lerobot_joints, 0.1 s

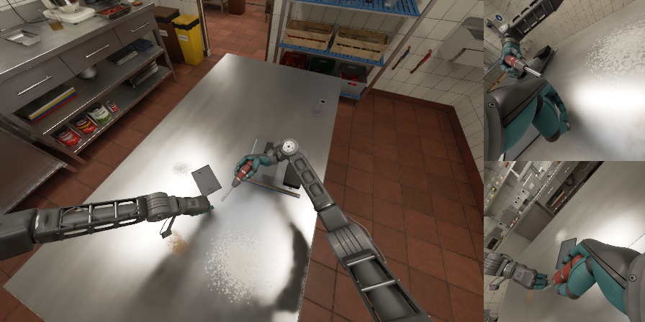R joints 39 13 -32 64 91 -83 16, 522 5 881, -74 61 -29, 67 64 -37, 27, tips 15 24 124, 23 66 125, 6 67 125, -10 44 56. L joints 87 59 -127 118 67 -19 -6, 404 162 776, 7 0 -100, -33 94 -2, 0, tips 17 -40 106, 19 -52 108, 7 -44 69, -10 -41 61. Torso joints 326. Base. Head 0 58. Camera 228 0 1475, 52 0 -85, 0 -100 0
{"right_j1.pos": 38.9, "right_j2.pos": 12.7, "right_j3.pos": -31.7, "right_j4.pos": 64.3, "right_j5.pos": 90.6, "right_j6.pos": -83.2, "right_j7.pos": 15.7, "right_grip.pos": 28, "right_thumb_x.pos": 15.0, "right_thumb_y.pos": 24.1, "right_thumb_z.pos": 123.9, "right_index_x.pos": 23.1, "right_index_y.pos": 65.5, "right_index_z.pos": 125.2, "right_middle_x.pos": 5.8, "right_middle_y.pos": 66.6, "right_middle_z.pos": 125.2, "right_ring_x.pos": -10.2, "right_ring_y.pos": 43.6, "right_ring_z.pos": 55.8, "left_j1.pos": 87.1, "left_j2.pos": 59.3, "left_j3.pos": -126.7, "left_j4.pos": 117.8, "left_j5.pos": 67.4, "left_j6.pos": -18.6, "left_j7.pos": -6.0, "left_grip.pos": 0, "left_thumb_x.pos": 17.3, "left_thumb_y.pos": -39.7, "left_thumb_z.pos": 105.9, "left_index_x.pos": 19.0, "left_index_y.pos": -52.5, "left_index_z.pos": 107.9, "left_middle_x.pos": 6.8, "left_middle_y.pos": -43.5, "left_middle_z.pos": 68.6, "left_ring_x.pos": -10.0, "left_ring_y.pos": -41.2, "left_ring_z.pos": 61.3, "t1.pos": 325.8, "forward.pos": 0.0, "left.pos": 0.0, "turn_left.pos": 0.0, "pan.pos": 0.1, "tilt.pos": 58.4}

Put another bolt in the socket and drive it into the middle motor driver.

{"right_j1.pos": 38.9, "right_j2.pos": 12.6, "right_j3.pos": -31.7, "right_j4.pos": 64.0, "right_j5.pos": 90.6, "right_j6.pos": -83.2, "right_j7.pos": 15.5, "right_grip.pos": 12, "right_thumb_x.pos": 18.2, "right_thumb_y.pos": 55.0, "right_thumb_z.pos": 112.9, "right_index_x.pos": 21.2, "right_index_y.pos": 51.4, "right_index_z.pos": 120.9, "right_middle_x.pos": 6.3, "right_middle_y.pos": 52.4, "right_middle_z.pos": 120.1, "right_ring_x.pos": -10.2, "right_ring_y.pos": 43.6, "right_ring_z.pos": 55.8, "left_j1.pos": 87.0, "left_j2.pos": 59.2, "left_j3.pos": -126.7, "left_j4.pos": 116.2, "left_j5.pos": 89.0, "left_j6.pos": -19.5, "left_j7.pos": -35.0, "left_grip.pos": 0, "left_thumb_x.pos": 17.4, "left_thumb_y.pos": -40.9, "left_thumb_z.pos": 105.3, "left_index_x.pos": 19.0, "left_index_y.pos": -50.3, "left_index_z.pos": 106.3, "left_middle_x.pos": 6.8, "left_middle_y.pos": -43.6, "left_middle_z.pos": 68.8, "left_ring_x.pos": -9.9, "left_ring_y.pos": -41.2, "left_ring_z.pos": 61.4, "t1.pos": 327.6, "forward.pos": 0.0, "left.pos": 0.0, "turn_left.pos": 0.0, "pan.pos": 0.1, "tilt.pos": 58.4}
